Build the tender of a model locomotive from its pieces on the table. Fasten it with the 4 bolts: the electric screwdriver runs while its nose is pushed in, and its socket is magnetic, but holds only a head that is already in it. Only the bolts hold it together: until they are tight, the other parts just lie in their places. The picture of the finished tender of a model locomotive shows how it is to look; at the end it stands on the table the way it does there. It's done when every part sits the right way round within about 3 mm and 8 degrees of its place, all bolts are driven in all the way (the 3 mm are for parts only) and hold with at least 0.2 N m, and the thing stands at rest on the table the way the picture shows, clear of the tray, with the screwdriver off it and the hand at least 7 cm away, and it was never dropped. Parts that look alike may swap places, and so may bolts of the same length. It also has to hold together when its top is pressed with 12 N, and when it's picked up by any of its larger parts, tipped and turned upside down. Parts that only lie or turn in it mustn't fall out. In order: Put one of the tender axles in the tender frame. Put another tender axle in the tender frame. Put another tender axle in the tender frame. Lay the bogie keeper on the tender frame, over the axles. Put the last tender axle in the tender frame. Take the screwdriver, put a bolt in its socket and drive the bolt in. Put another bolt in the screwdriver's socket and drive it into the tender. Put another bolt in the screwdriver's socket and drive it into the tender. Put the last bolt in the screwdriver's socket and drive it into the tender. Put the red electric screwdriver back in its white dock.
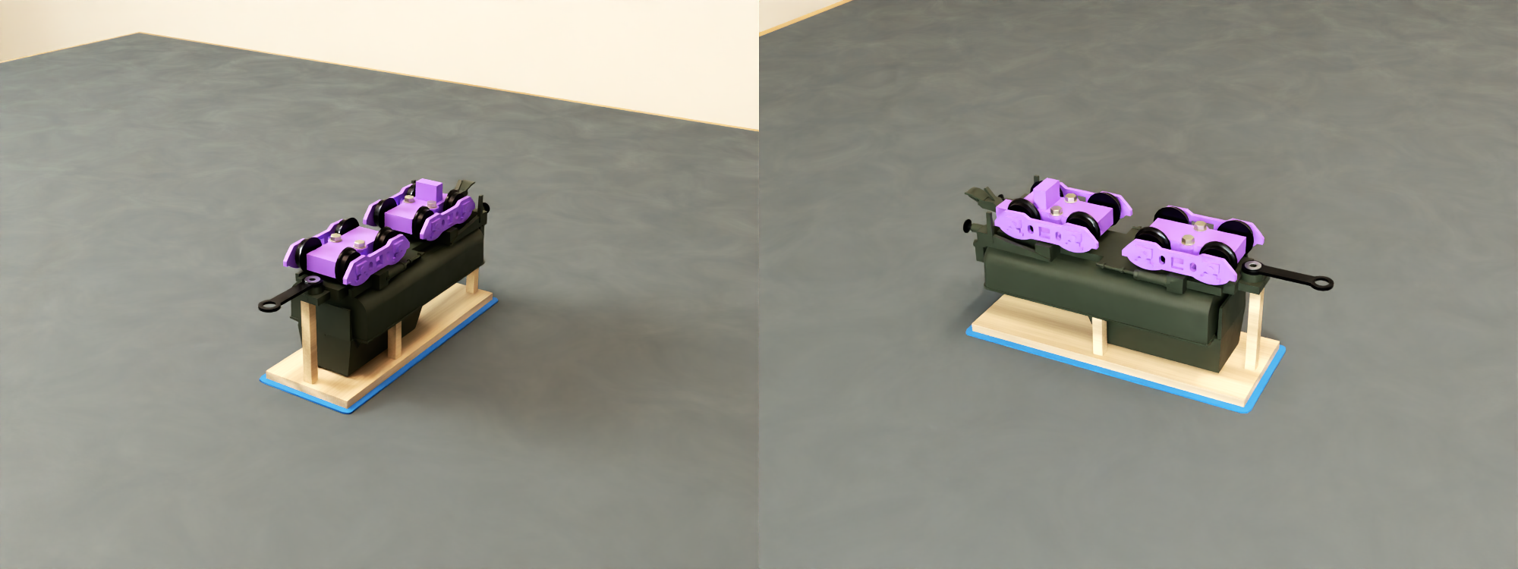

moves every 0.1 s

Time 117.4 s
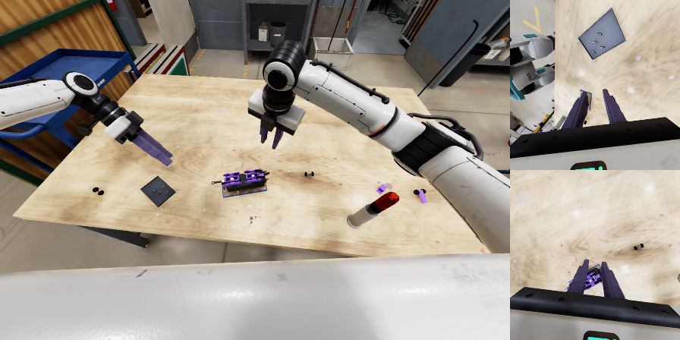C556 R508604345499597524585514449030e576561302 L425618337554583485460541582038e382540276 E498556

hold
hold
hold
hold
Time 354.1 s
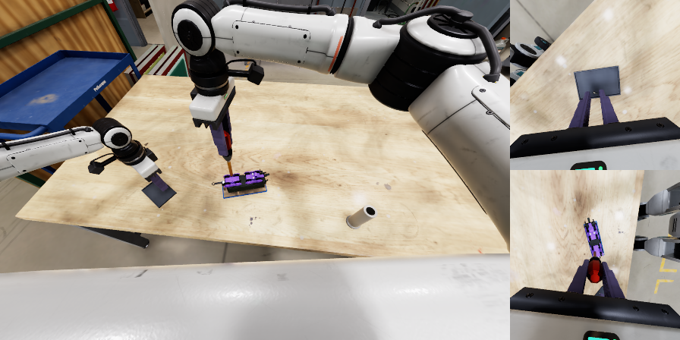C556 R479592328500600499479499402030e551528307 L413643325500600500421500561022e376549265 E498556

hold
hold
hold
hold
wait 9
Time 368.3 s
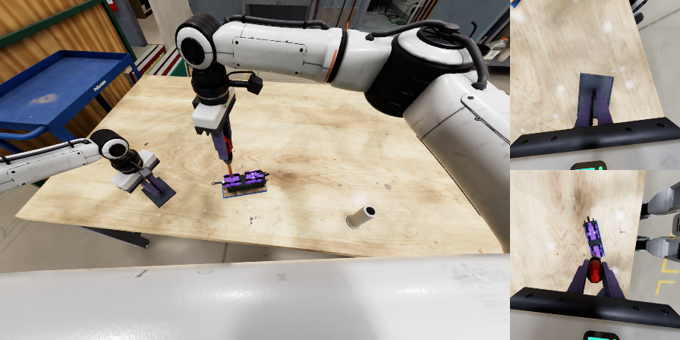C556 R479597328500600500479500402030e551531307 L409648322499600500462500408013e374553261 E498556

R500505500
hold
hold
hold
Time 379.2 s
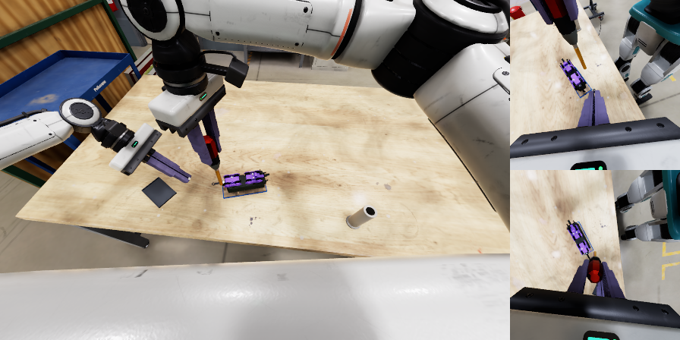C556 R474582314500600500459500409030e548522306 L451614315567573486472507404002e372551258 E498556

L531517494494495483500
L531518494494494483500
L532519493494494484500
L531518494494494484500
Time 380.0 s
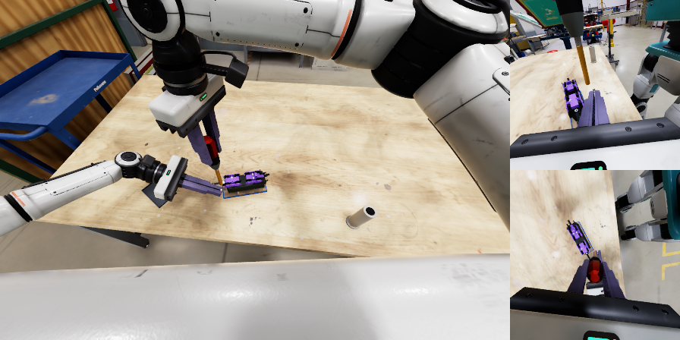C556 R474582314500600500459500409030e548522306 L473625311592538488487500401002e379569258 E498556

L502495500500500499500
hold
hold
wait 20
R500500499
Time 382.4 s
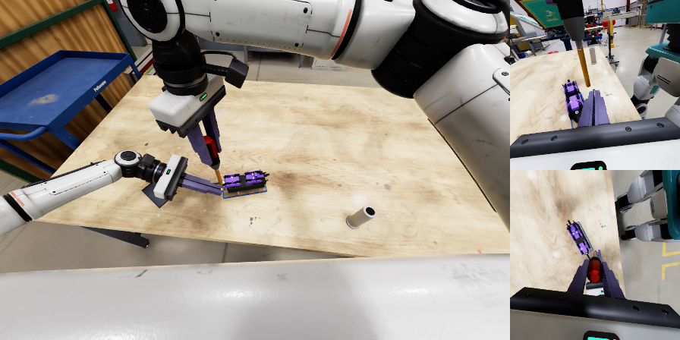C556 R474582313500600500459500409030e548522306 L474624311592537488487500401002e379569258 E498556

R500501497
R500503496
R500503494
R500503494
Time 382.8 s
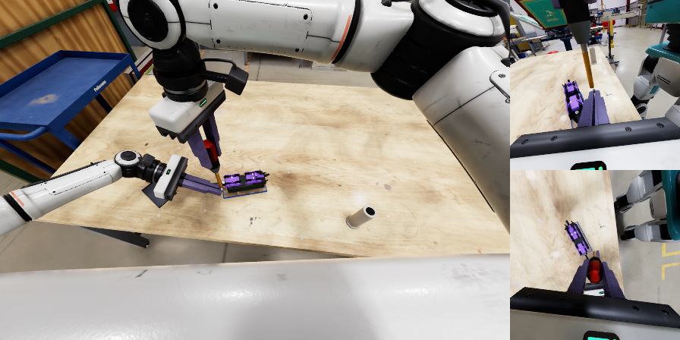C556 R474584311500600500459500409030e548523306 L474624311592537488487500401002e379569258 E498556

R500503497
R500503499499499500500 L500499500
R500503500499497500500
R500502500500494500500
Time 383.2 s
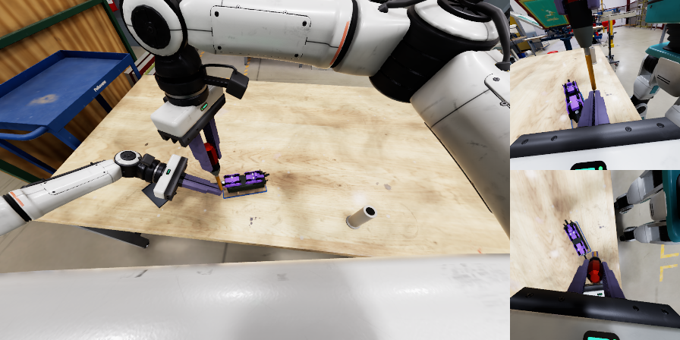C556 R474585311500600499462499408030e548524306 L473624311592538488487500401002e379569258 E498556

R500501500500491500500
R500501500500489500500
R500501499500489500500 L501498500500500499500
R500501499500489500500e500498500
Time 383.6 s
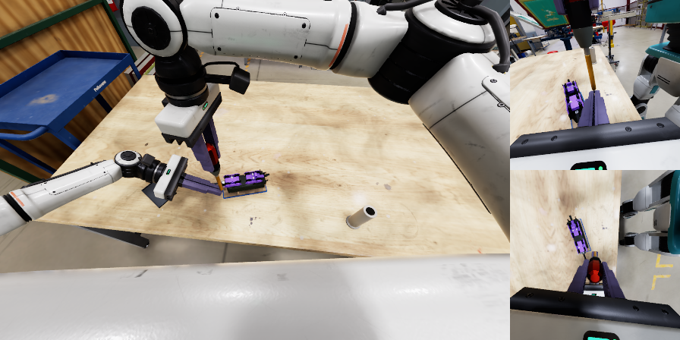C556 R474585311500600500477500403030e548525306 L474624311592537488487500401001e379569258 E498556

R500501499500490500500
R500501499500492500500 L500499500
R500501500500495500500
R501501500500500500500
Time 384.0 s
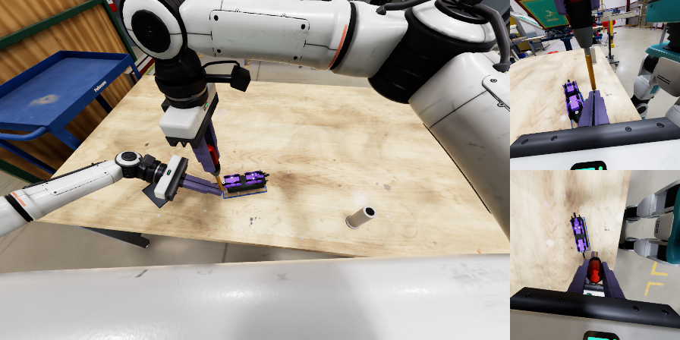C556 R474586311500600500487500401030e548525306 L474624311592537488487500401001e379569258 E498556

R501500500500508501500
R501501500500514500500
R500501501500517500500
R499501500500517500500
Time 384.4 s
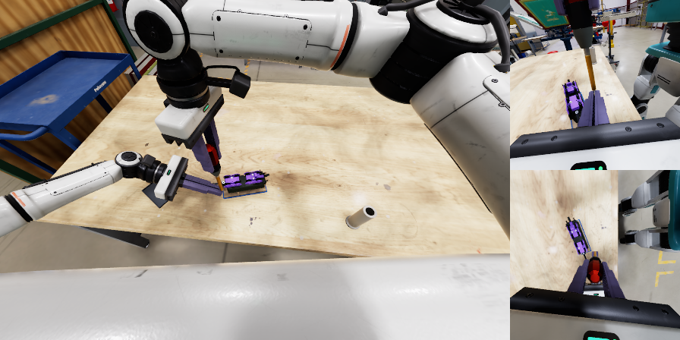C556 R474586311500600500470500405030e549525306 L474624311592537488487500401001e379569258 E498556

R500500500500518500500
R500500500500518500500
R500500500500518500500e500496499
R500500500500518500500
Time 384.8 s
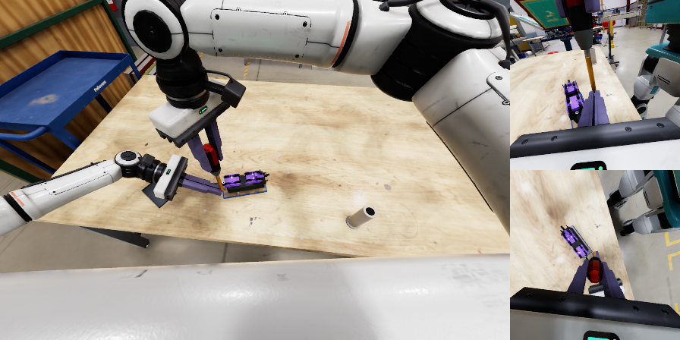C556 R474586311500600500445500416030e549524306 L474624311592537488487500401001e379569258 E498556

R500499500500518500500
R500499500500518500500
R500499500500517500500
R500499500500517500500
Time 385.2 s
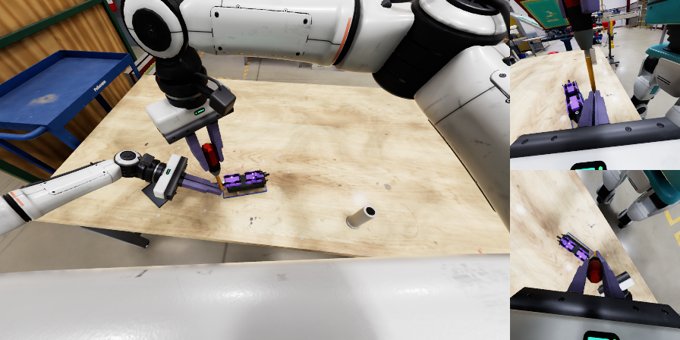C556 R474586311500600500423500437030e549523306 L474623311592537488487500401002e379569258 E498556

R500499500500518500500
R500499500500518500500
R500499500500518500500e500495499
R500499500500515500500
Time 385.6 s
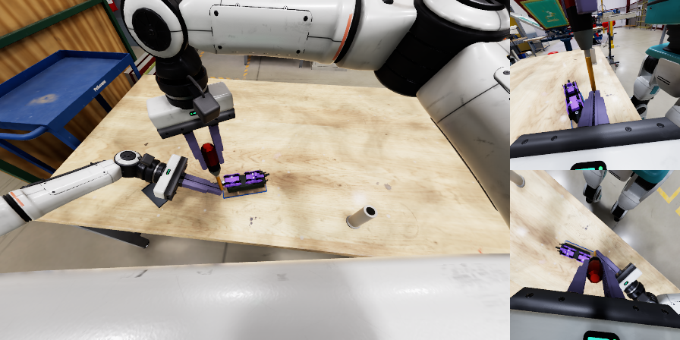C556 R474586311500600500410500457030e549522306 L474623311592537488487500401001e379569258 E498556

R500499500500511500500
hold
R500499500500497500500
R500499500500494500500
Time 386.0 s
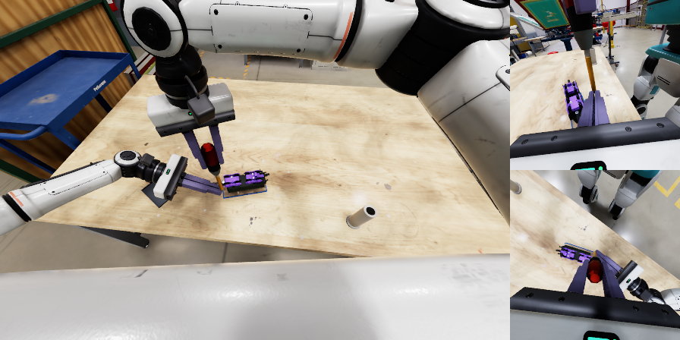C556 R474585311500600500407500463030e549521306 L474623311592537488487500401002e379568258 E498556

R500500500500495500500
hold
R500500499500499500500
L500499500
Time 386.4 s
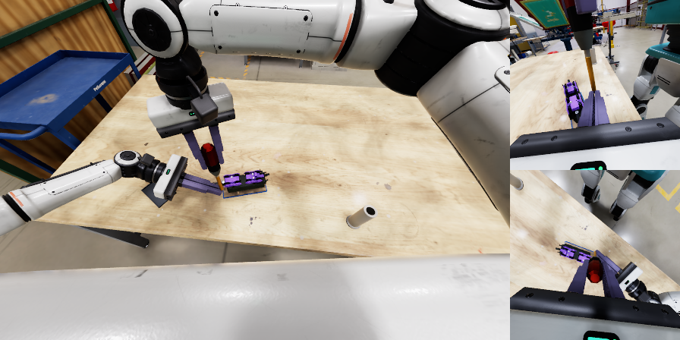C556 R474586311500600500408500460030e549522306 L474623311592537488487500401002e379568258 E498556

hold
R500499500
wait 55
L500500500500500500515
L500500500500500500508
hold
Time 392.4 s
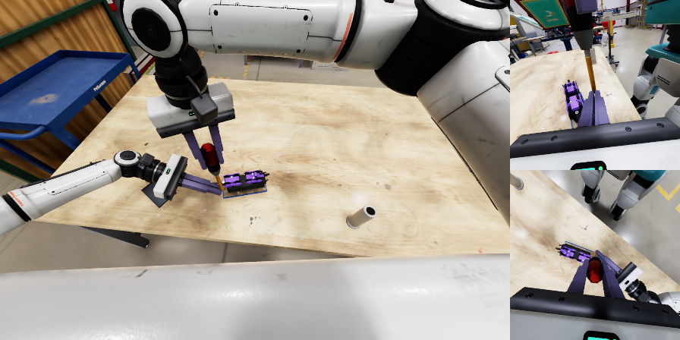C556 R474585311500600500408500460030e549522306 L474623311592537488487500401002e379568258 E498556

hold
hold
hold
L498500500
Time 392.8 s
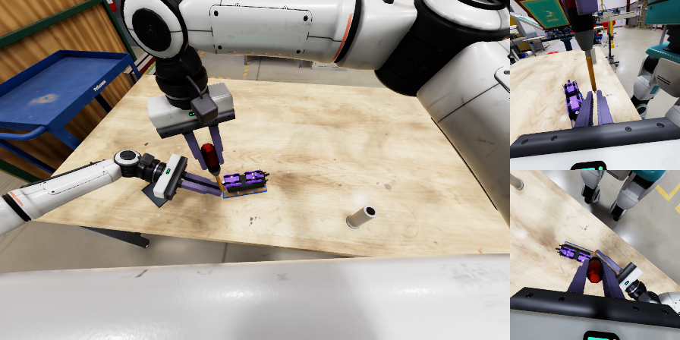C556 R474586311500600500408500460030e549522306 L474623311592537488487500401010e379568258 E498556

L493498500
R501499502 L485495502e495492498
R502500505 L476493504
R505501511 L468491505
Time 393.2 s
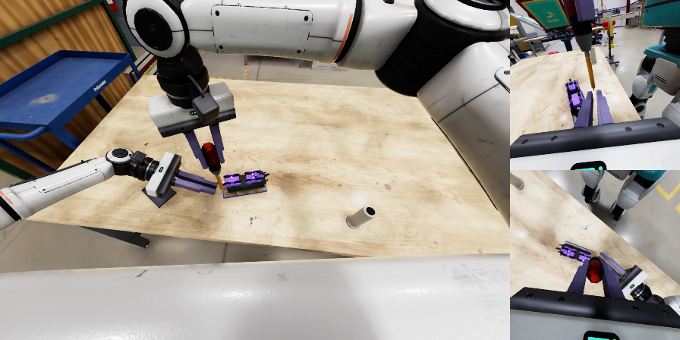C556 R474586312500600500408500460030e549522306 L467621312592537488487500401010e377566257 E498556

R508502519 L463487505
R510504523 L459484506
R510505523 L458482506
R509507519 L459481506
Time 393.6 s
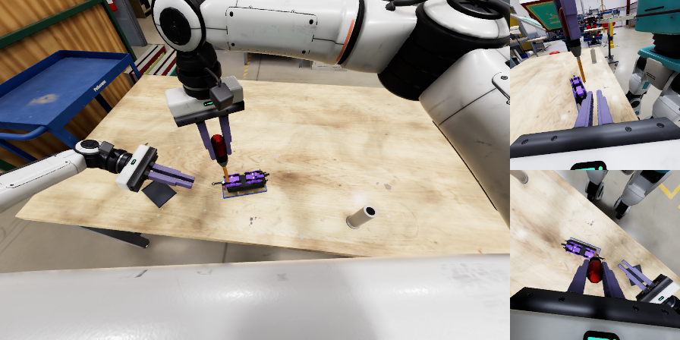C556 R478588321500600499408500460030e551524306 L450615314592537488487500401010e374561254 E498556

R506509512 L461481505
R503510506 L467484504
R501508501 L476489503
R500504500 L486494502e499494502
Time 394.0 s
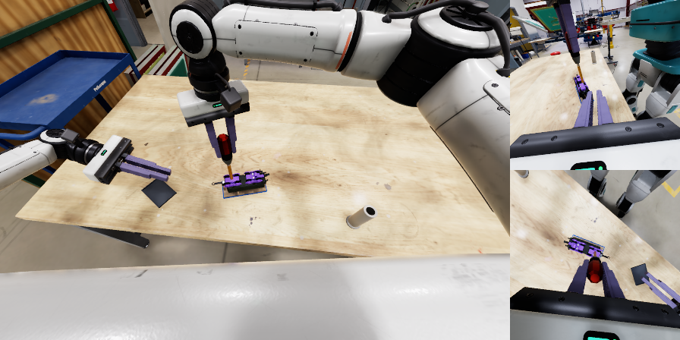C556 R479592325500600500408500460030e553526307 L435608316592537488487500401010e372558253 E498556

R500501500
hold
hold
R500499499
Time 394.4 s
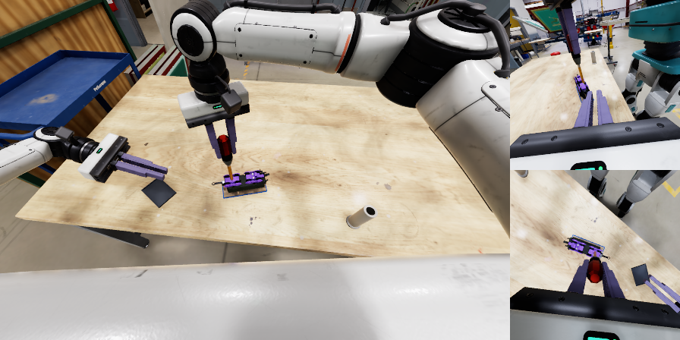C556 R479592325500600500408500460030e553527307 L434607316592537488487500401010e372557254 E498556

hold
hold
hold
hold
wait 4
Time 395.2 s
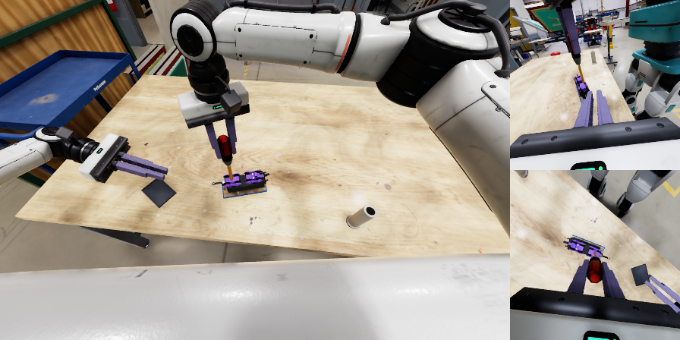C556 R479592324500600500408500460030e553527307 L434607316592537488487500401010e372557254 E498556

hold
hold
hold
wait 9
R500500500
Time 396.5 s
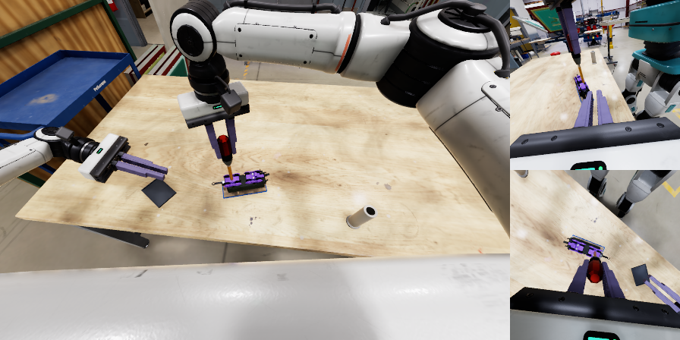C556 R479592324500600500408500460030e553527307 L434607316592537488487500401010e372557254 E498556

R500501500
R500502500
R500503500
R500504500
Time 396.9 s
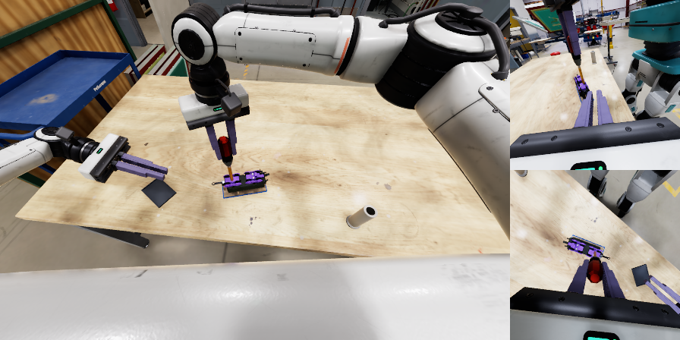C556 R479594324500600500408500460030e553527307 L434607316592537488487500401010e372557254 E498556

R500503500
R500502500
R500501500
hold
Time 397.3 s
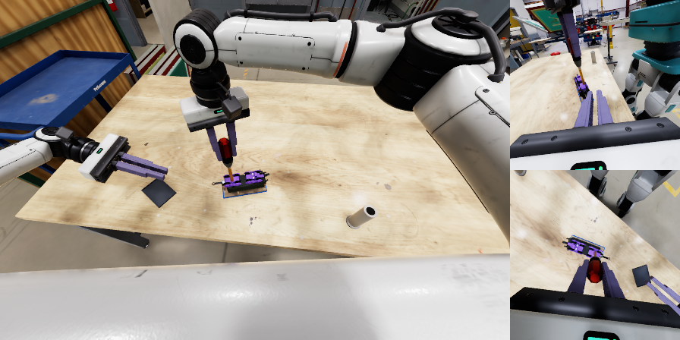C556 R479595324500600500408500460030e553528307 L434607316592537488487500401010e372557254 E498556

hold
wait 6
R500500501
R500501502
R499501500e499497500
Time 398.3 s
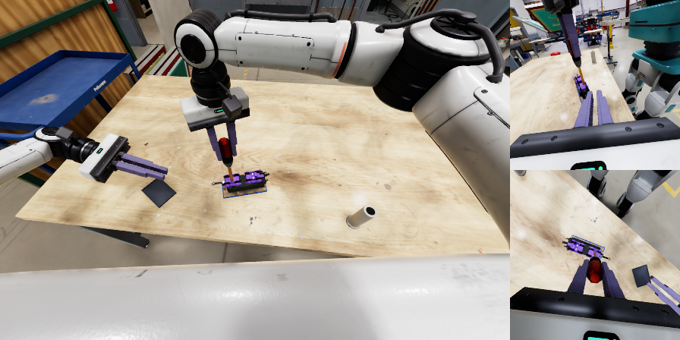C556 R479595325500600499408500460030e553528307 L434607316592537488487500401010e372557254 E498556

R498501498
R499501498
R502501499
R502501501
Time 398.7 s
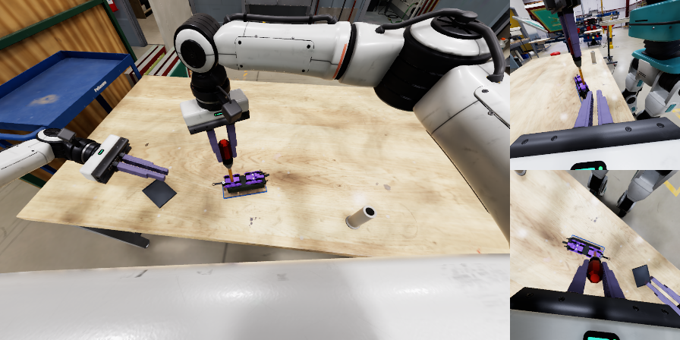C556 R479596324500600500408500460030e553528307 L434608316592537488487500401010e372557254 E498556

R500501503500500500500
R500501502
R500501500
R500502500
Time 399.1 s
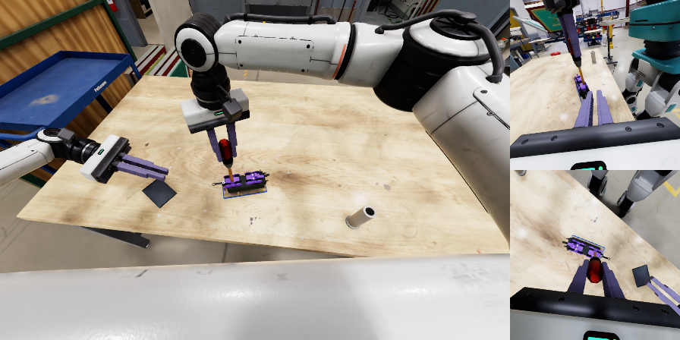C556 R479596325500600500408500460030e553528307 L434608316592537488487500401010e372557254 E498556

R500503500
R500505500
R500506500
R500506501
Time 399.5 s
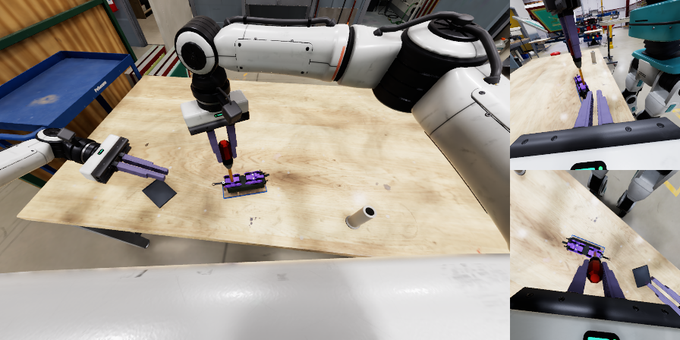C556 R479597325500600500408500460030e552529307 L434608316592537488487500401010e372557254 E498556

R500506501
R500506501
hold
hold
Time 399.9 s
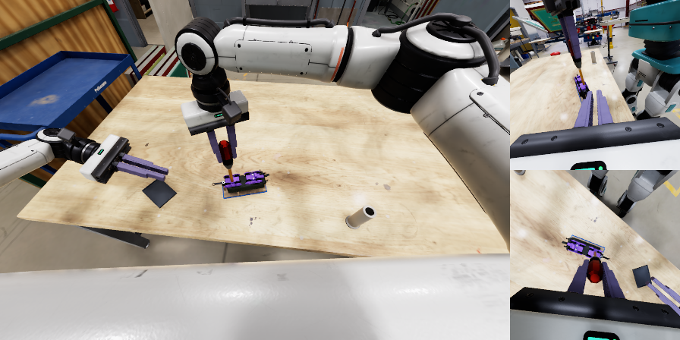C556 R479597325500600500408500460030e552529307 L434608316592537488487500401010e372557254 E498556

hold
hold
hold
hold
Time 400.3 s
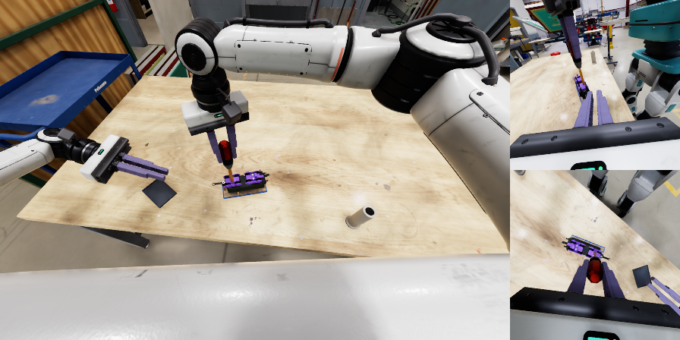C556 R479597325500600500408500460030e552529307 L434608316592537488487500401010e372557254 E498556

hold
R500506500
hold
hold
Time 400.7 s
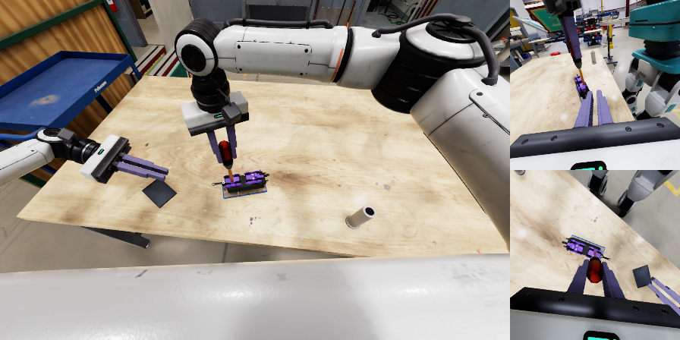C556 R479597325500600500408500460030e552529307 L434608316592537488487500401010e372557254 E498556

R501506501
hold
hold
R500506501
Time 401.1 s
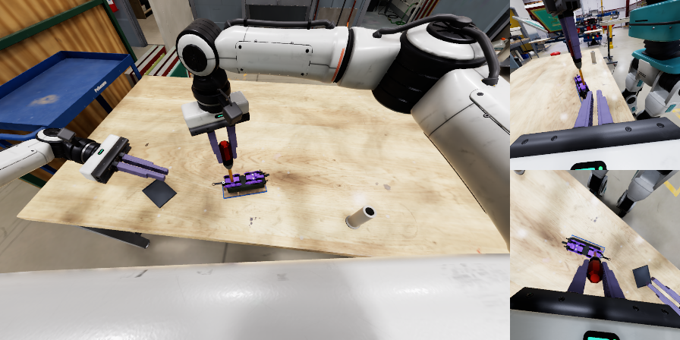C556 R479597325500600500408500460030e553529307 L434608316592537488487500401010e372557254 E498556

R500507501
hold
hold
hold
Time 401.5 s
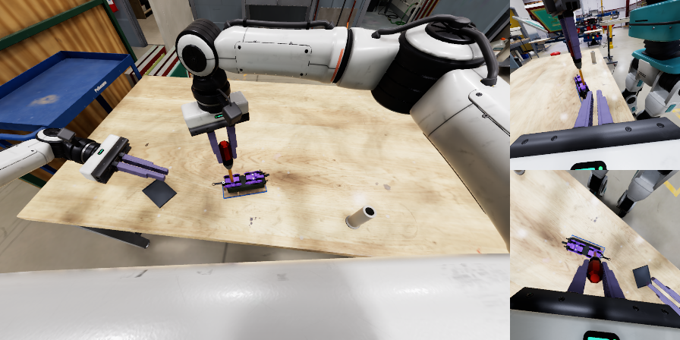C556 R479598325500600500408500460030e552529307 L434608316592537488487500401010e372557254 E498556

hold
hold
hold
hold
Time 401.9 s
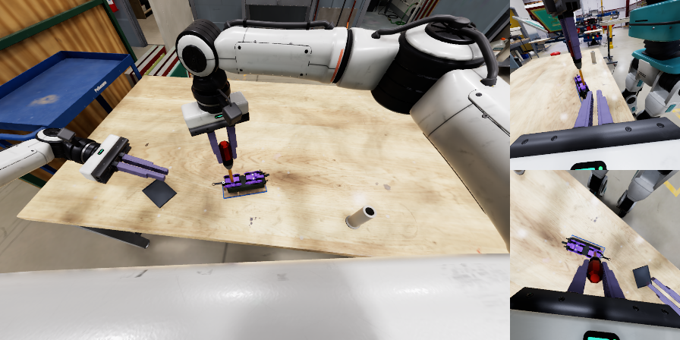C556 R479598325500600500408500460030e552529307 L434608316592537488487500401010e372557254 E498556

R500507500
hold
R500507501
hold
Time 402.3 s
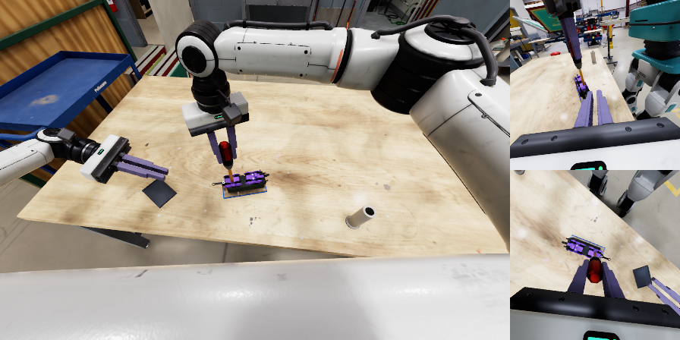C556 R479598325500600500408500460030e552529308 L434608316592537488487500401010e372557254 E498556

hold
hold
hold
hold
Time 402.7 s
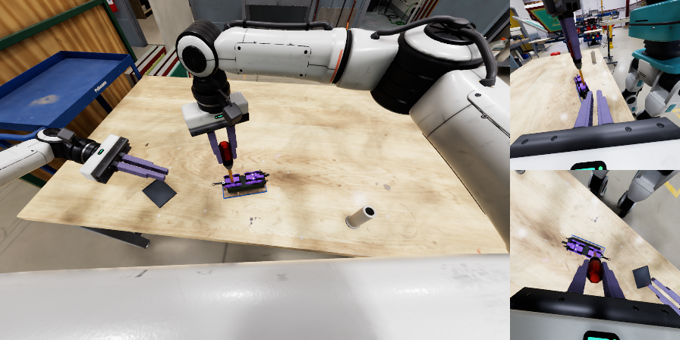C556 R479598325500600500409500459030e552530307 L434608316592537488487500401010e372557254 E498556

hold
hold
hold
hold
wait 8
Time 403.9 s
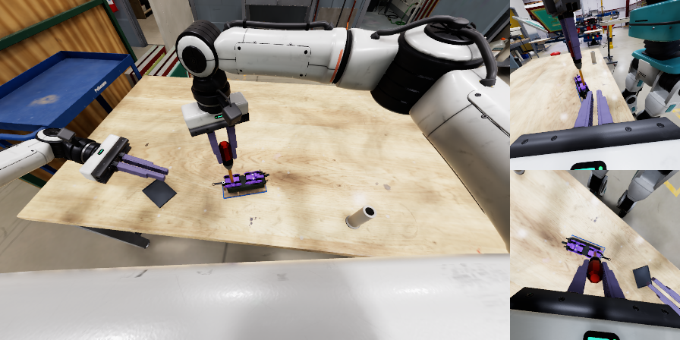C556 R479598325500600500408500460030e552530307 L434608316592537488487500401010e372557254 E498556

hold
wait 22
R500505501 L501501502500499501500
R500503501 L504502505499498503500
R501500501 L508502510499498506500
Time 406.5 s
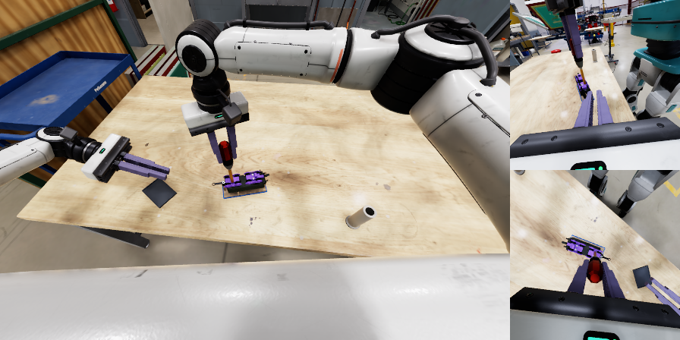C556 R479598325500600500408500460030e552529307 L435608317591539489489500401010e372557254 E498556

R501494500 L515504517499496511500
R501487500 L520505522498494515500
R501476500 L522505524498493516500
R505470498500498500500 L522506524498493516500
